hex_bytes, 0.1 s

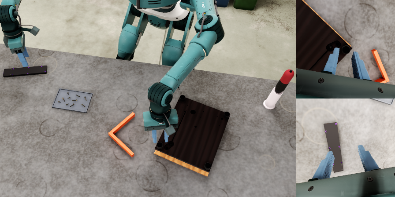R -504 960 809, 5 98 -19, 25 -19 -95, 54. L 48 964 452, 4 97 -25, -99 1 -11, 29. Base. Camera 1830, 0 84 54, 100 0 0

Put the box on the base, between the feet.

7837978AA8A97FA87A81D800800800800800800BC3800800800
